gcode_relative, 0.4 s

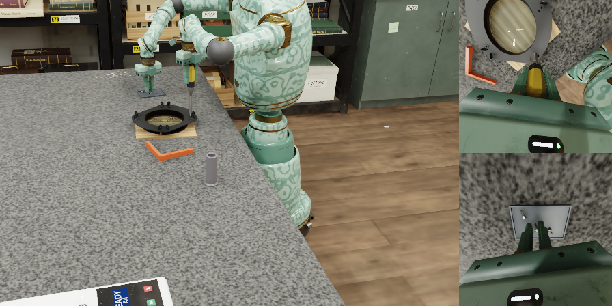R 503 -215 25, 0 1 -100, -93 -35 0, 12. L 385 130 193, -1 1 -100, -88 -47 0, 29. Base. Camera 816 2150 975, -25 -84 -47, -96 27 4

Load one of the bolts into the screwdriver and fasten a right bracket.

T2 G91 G1 X-0.2 Y-0.7 Z-6.8 A0.0 B0.0 C0.0 S19.0
